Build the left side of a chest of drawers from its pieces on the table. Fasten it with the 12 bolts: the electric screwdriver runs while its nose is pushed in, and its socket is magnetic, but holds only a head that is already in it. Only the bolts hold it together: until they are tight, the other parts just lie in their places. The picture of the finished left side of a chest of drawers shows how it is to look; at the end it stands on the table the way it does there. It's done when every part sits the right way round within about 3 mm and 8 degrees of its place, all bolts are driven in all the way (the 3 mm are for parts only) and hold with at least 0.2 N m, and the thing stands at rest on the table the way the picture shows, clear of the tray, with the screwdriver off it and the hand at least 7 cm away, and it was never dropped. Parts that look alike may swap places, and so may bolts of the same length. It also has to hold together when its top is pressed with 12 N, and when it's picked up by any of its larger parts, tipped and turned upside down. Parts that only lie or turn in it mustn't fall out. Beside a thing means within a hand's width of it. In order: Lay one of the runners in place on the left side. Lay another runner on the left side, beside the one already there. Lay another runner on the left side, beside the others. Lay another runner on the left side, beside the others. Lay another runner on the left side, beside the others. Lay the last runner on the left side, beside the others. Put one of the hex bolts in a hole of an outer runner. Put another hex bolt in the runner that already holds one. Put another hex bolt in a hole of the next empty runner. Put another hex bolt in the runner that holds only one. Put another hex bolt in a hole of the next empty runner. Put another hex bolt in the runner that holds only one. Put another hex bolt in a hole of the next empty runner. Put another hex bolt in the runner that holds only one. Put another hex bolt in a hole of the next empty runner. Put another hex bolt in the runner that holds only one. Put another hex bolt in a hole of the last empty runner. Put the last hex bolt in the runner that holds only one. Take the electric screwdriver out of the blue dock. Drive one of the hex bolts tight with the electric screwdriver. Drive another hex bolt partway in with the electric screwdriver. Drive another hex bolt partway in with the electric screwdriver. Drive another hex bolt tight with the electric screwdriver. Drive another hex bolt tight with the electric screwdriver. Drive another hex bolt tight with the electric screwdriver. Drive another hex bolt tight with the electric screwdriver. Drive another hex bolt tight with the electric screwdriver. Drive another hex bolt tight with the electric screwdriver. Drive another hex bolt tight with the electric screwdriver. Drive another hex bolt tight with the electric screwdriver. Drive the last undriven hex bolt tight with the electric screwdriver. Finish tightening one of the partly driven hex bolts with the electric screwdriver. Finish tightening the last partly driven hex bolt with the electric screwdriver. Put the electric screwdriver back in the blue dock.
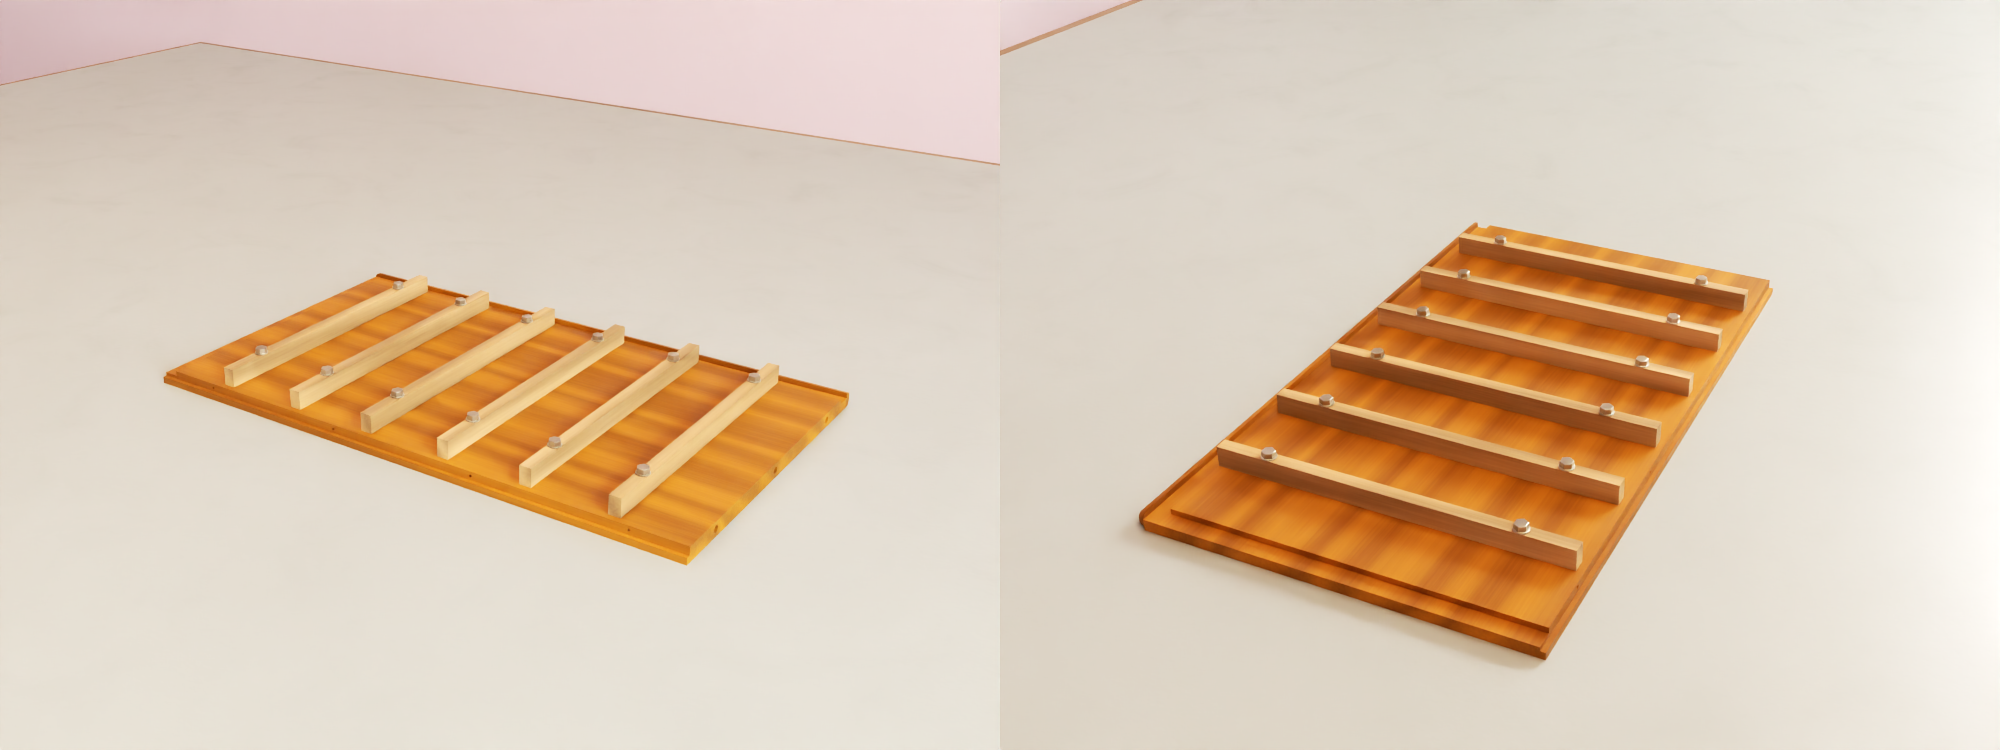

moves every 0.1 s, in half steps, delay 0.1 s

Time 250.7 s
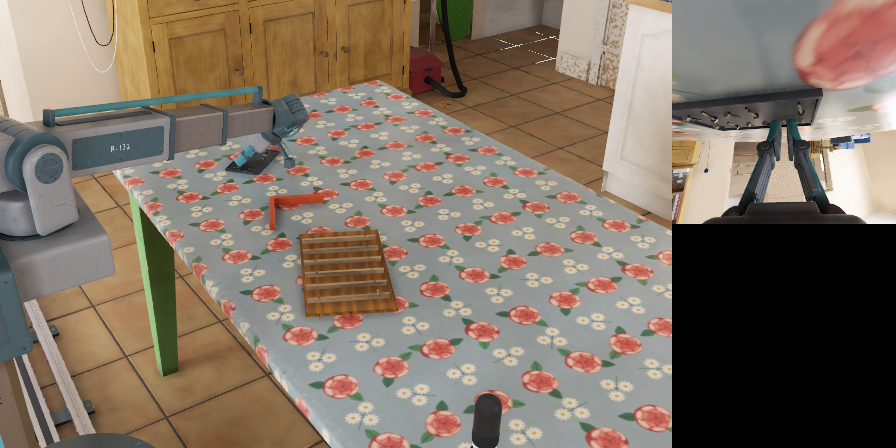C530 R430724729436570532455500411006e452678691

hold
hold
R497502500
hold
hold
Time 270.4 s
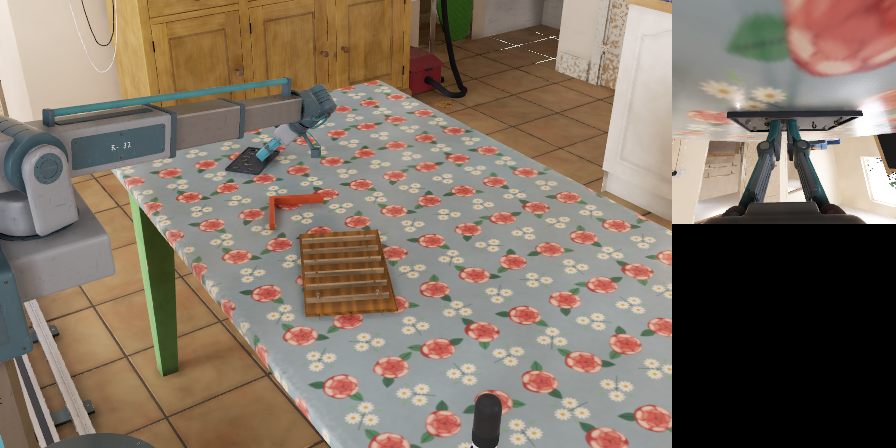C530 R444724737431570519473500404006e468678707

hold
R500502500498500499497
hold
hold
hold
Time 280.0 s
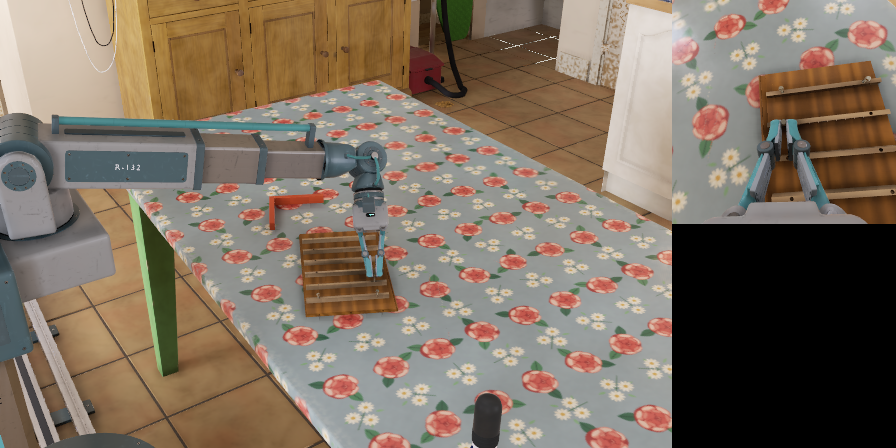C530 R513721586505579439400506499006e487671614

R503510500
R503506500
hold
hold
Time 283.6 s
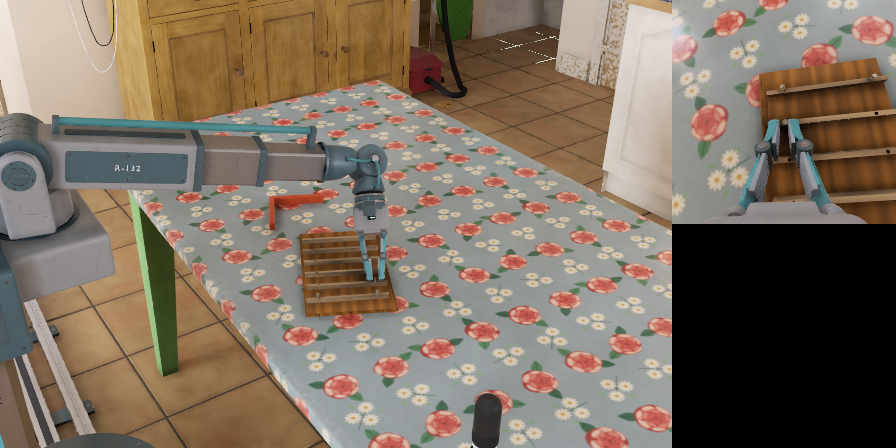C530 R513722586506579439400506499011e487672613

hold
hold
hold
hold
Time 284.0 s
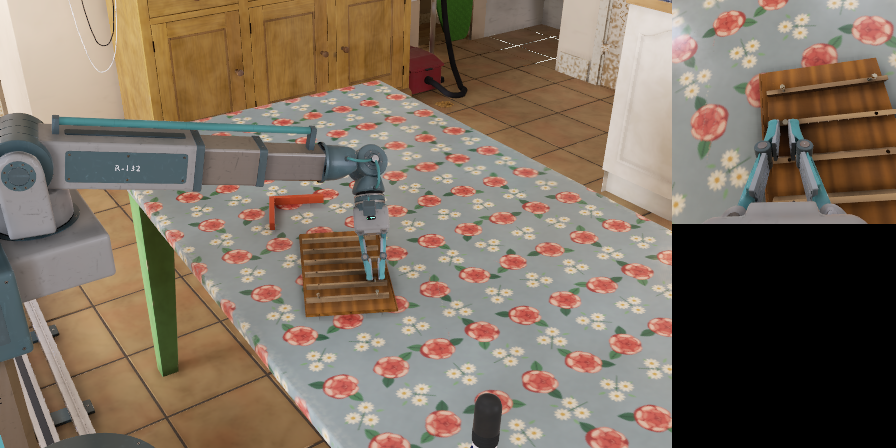C530 R513722586506579439400506499011e487672613

hold
hold
hold
hold
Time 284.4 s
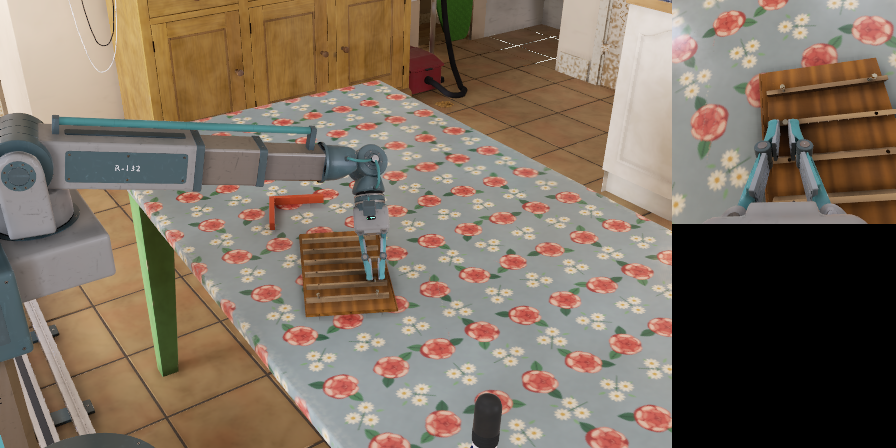C530 R513722586506579439400506499011e487672613

hold
hold
hold
hold
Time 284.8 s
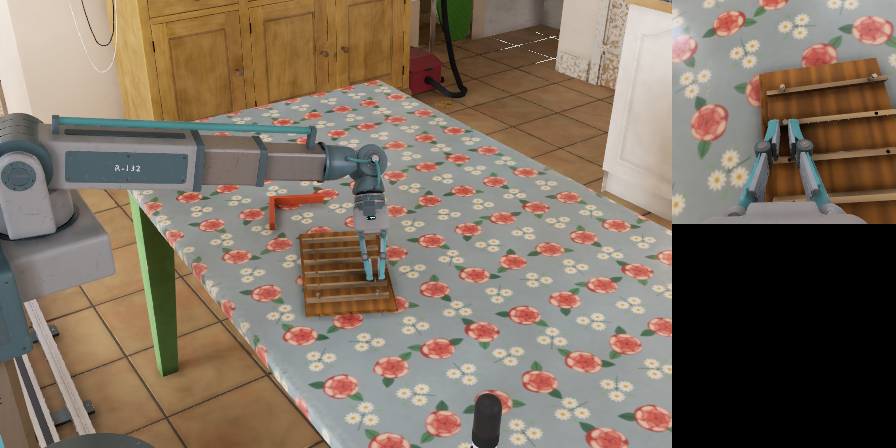C530 R513722586506579439400506499011e487672613

hold
hold
hold
hold
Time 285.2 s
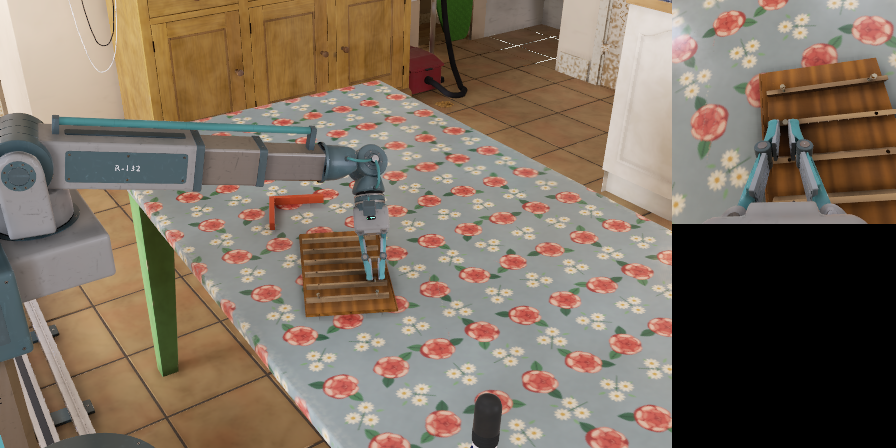C530 R513722586506579439400506499011e487672613

hold
hold
hold
R500494500
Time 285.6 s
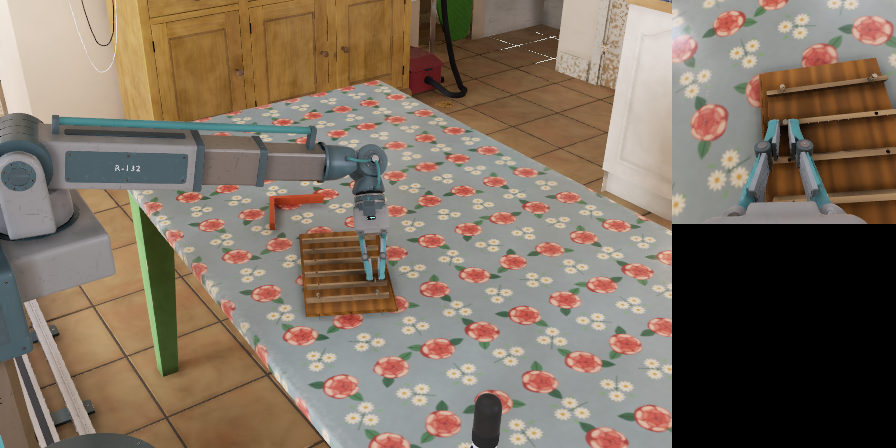C530 R513722586506579439400506499011e487672613

R500478500
R495464507500498503500
R491452520503496507500
R479450544506494512500
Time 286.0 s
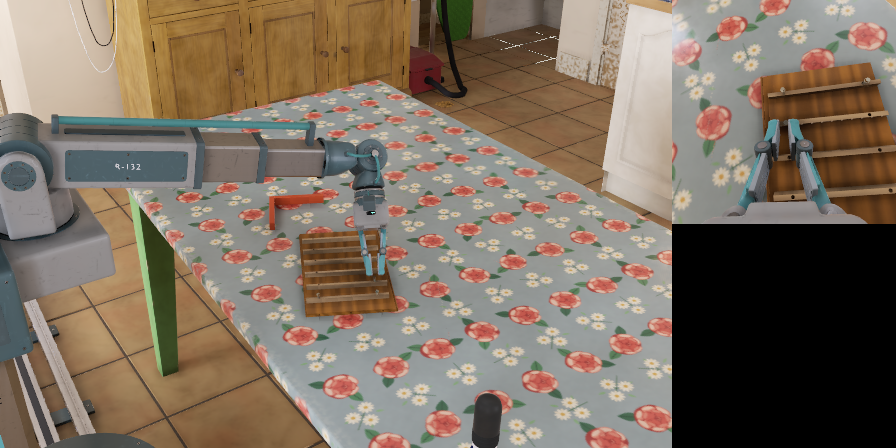C530 R513718587506579439400506498011e487669613

R463456570511490520500
R449468589513486526500
R442478603518484530500
R437488610520482531500
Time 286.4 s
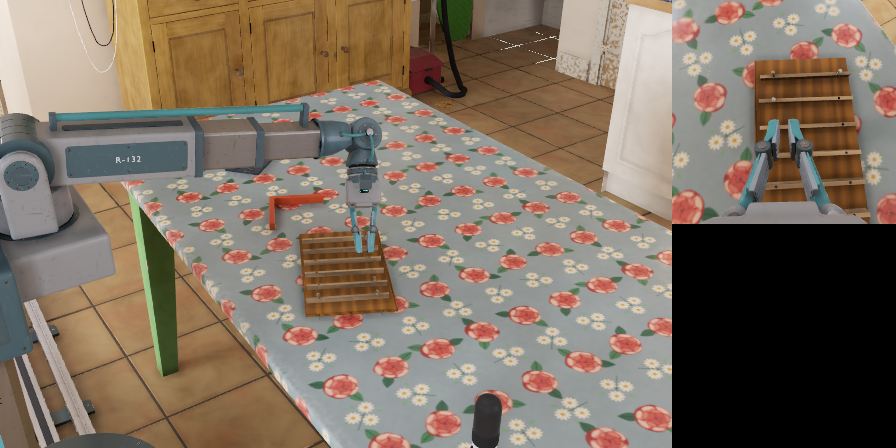C530 R507711598500583444400495492011e485662619

R435494616521480532500
R434496618521480532500
R437498617521480532500
R440498617524480532500
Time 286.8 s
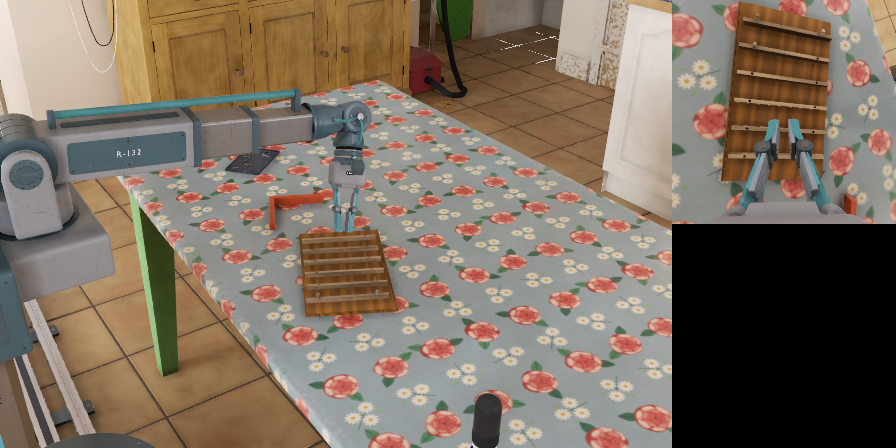C530 R496710617491588454404479479011e480658631

R438498616524480532500
R437498614525480530500
R435498616526480528500
R434498618526480528500
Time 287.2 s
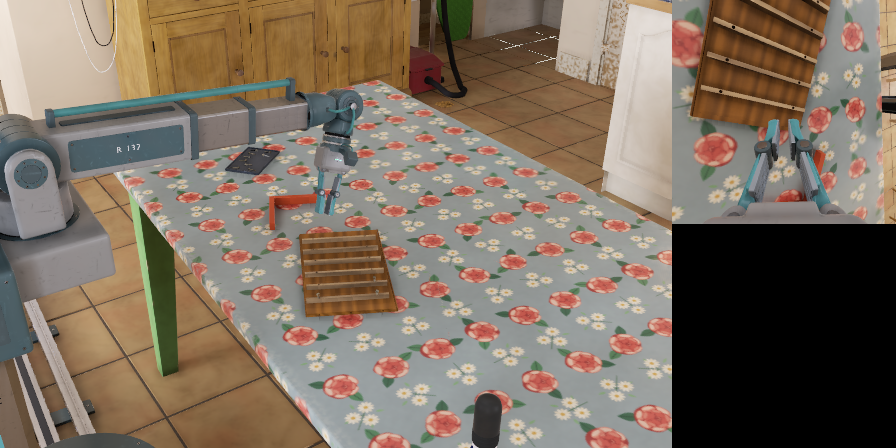C530 R486710636480591464412467465011e477656643

R434498618528480527500
R436498619529478528500
R437498617530478526500
R439500618530480526500
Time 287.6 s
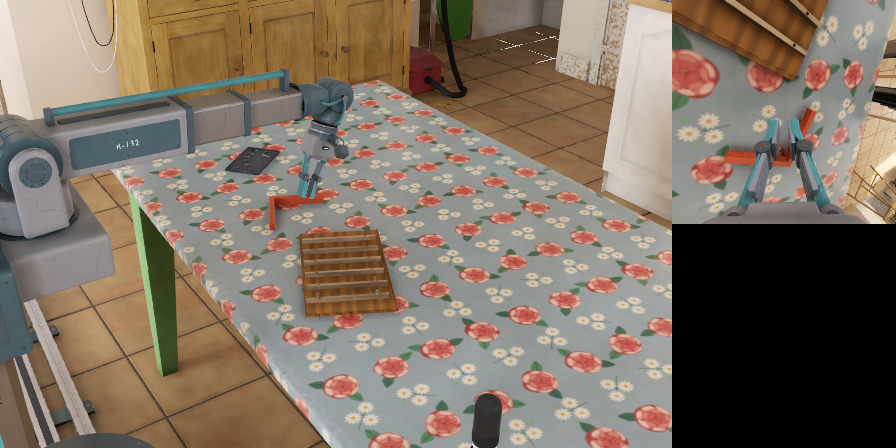C530 R475709656470592475423461449011e473655654

R438502616530480524500
R438504616532480525500
R439504614533480523500
R439504614533480523500
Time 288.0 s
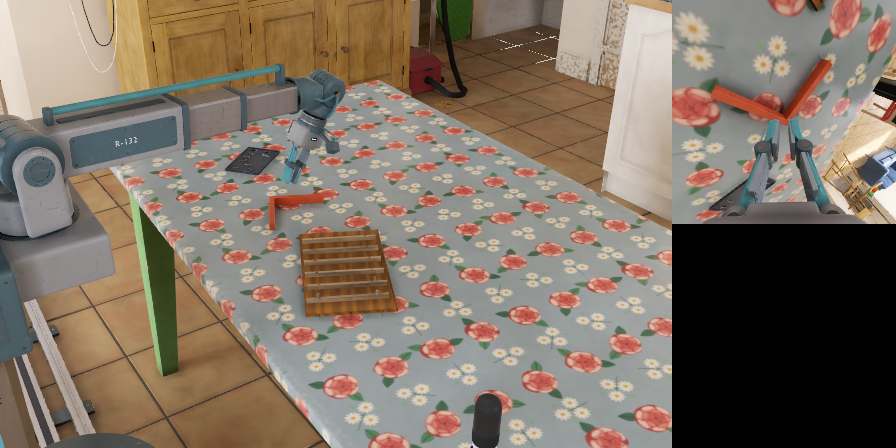C530 R465709675459590486436461434011e470655666

R439506614534480521500
R438504613534482521500
R439502611535482520500
R439500611535482520500
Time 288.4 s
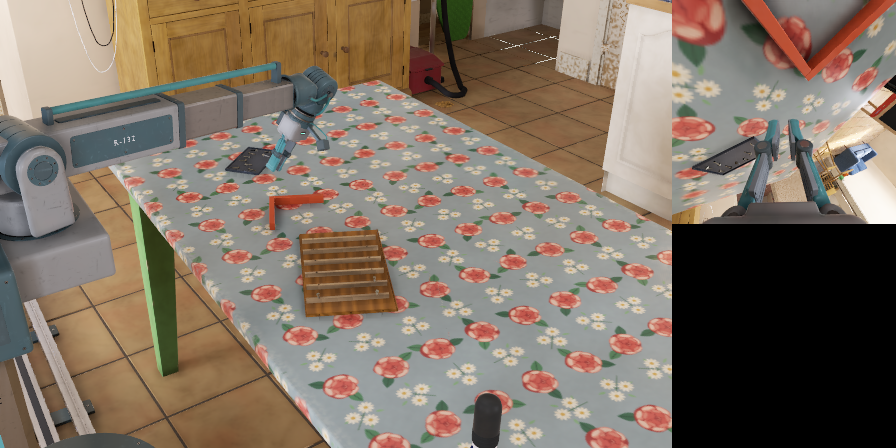C530 R455710694450586497449468420011e466658677

R441500612535482517500
R443502609535484517500
R446506601533484516500
R449510594531486515500
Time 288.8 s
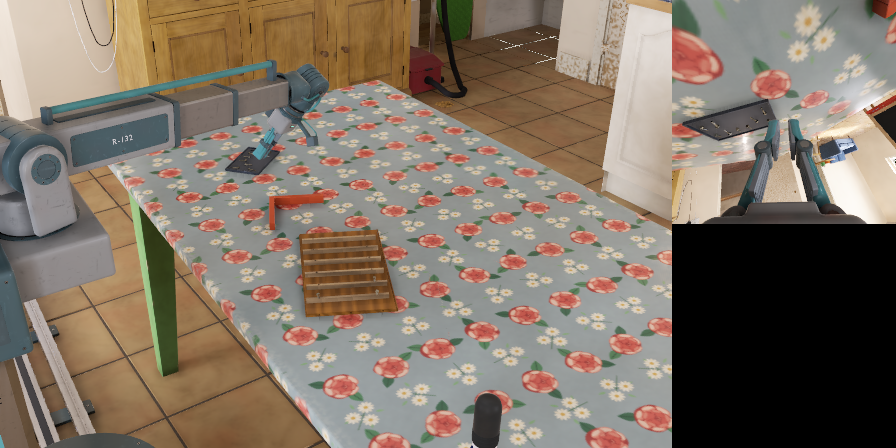C530 R445710712441580507461480410011e463661688

R453514587530488514500
R458518580526490511500
R462524571523492509500
R469530559520492507500
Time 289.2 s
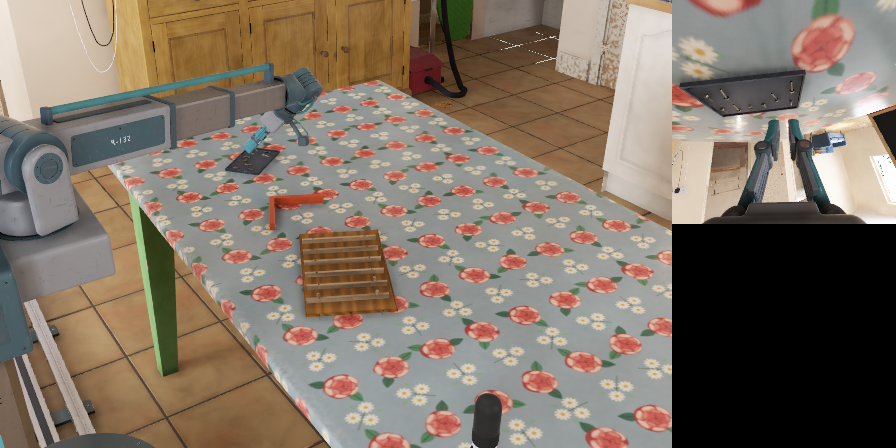C530 R437712727435574515469492405011e460666697

R476538544517494504500
R484540530512496504500
R490542518
R494538508
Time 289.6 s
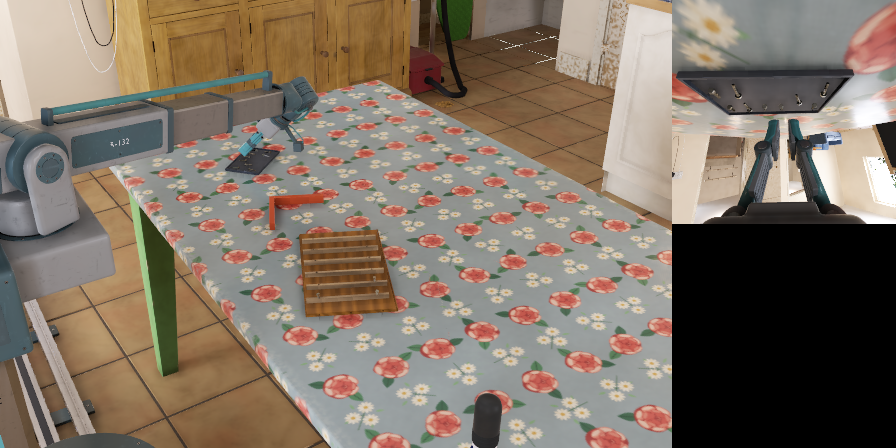C530 R433719734432571519472499404011e457672703

R498530503
R500520500
R500512500
hold
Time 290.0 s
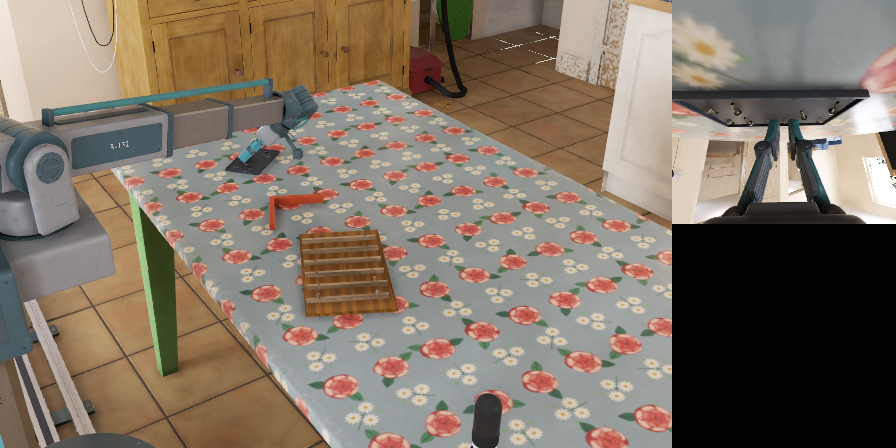C530 R432723735432570520472500404011e457678704

hold
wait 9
R500502500500500500494
hold
hold
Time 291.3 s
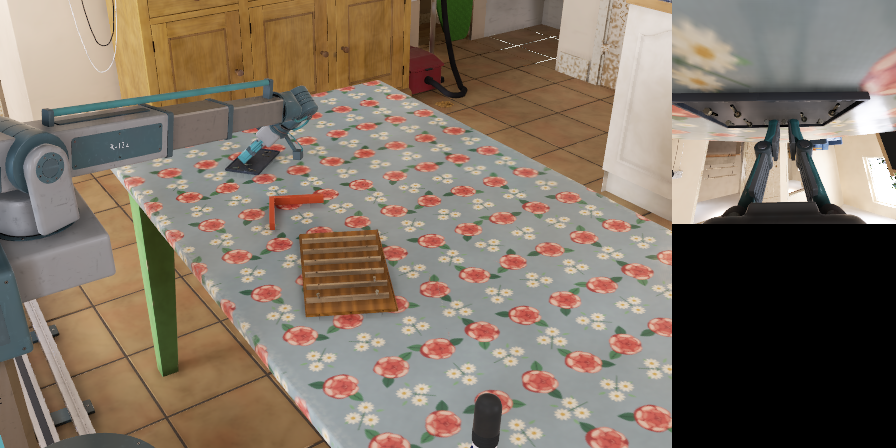C530 R432724735432570520472500404007e457678704

hold
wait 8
R500498500
R500484500
R502468497498500499500
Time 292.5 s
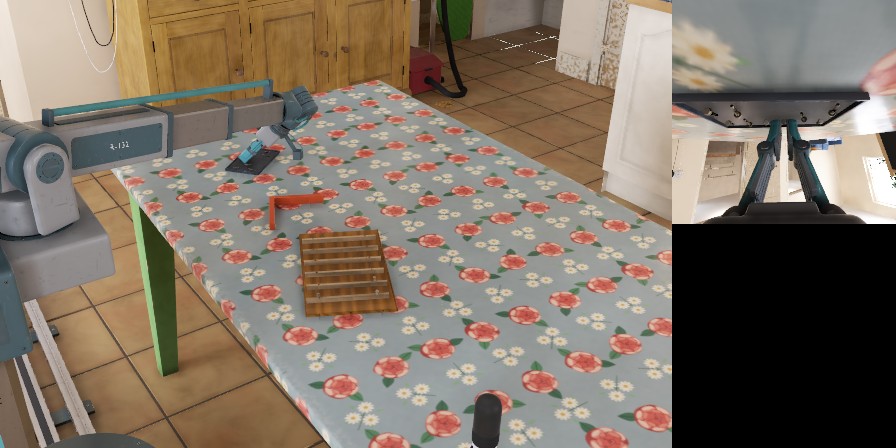C530 R432723735432570520472500404006e457678704

R507450480494502498500
R513444460488504496500
R522446435480508493500
R527454409474512489500
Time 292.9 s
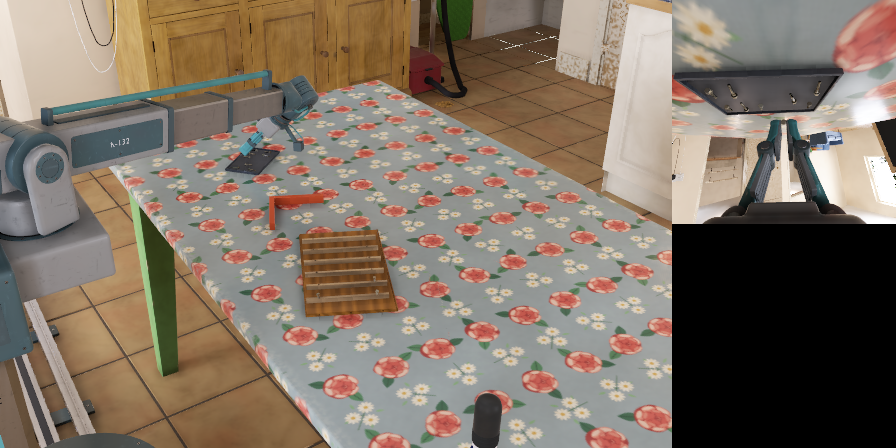C530 R434716731433572518471496404006e457671702

R534466392466514486500
R540476381463516484500
R540486377463518484500
R543490373464518482500
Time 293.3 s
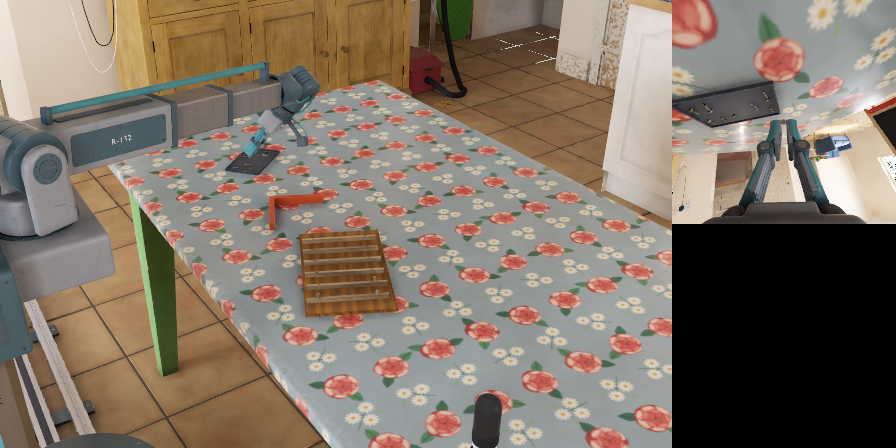C530 R440710713440580509462482409006e458662691

R543494373464518482500
R543496373462518481500
R543498376463520479500
R543496376463520479500
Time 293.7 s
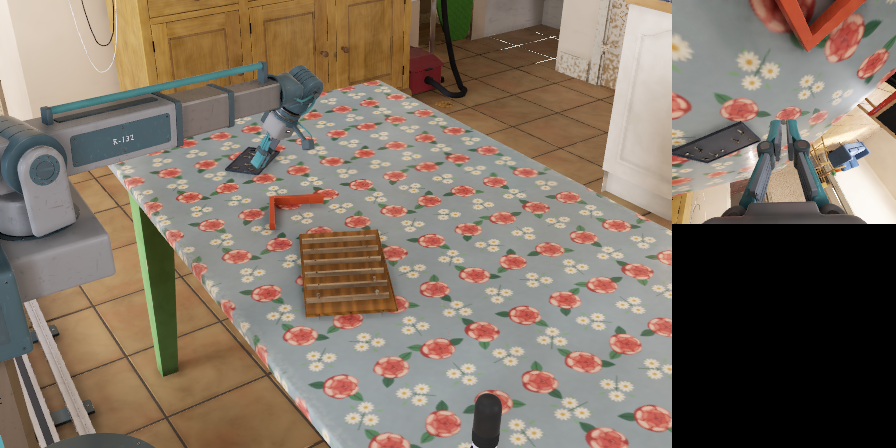C530 R447709692449586498450469419006e459658677

R544496375465520477500
R544496375466520476500
R543496373466520476500
R543496373468520475500
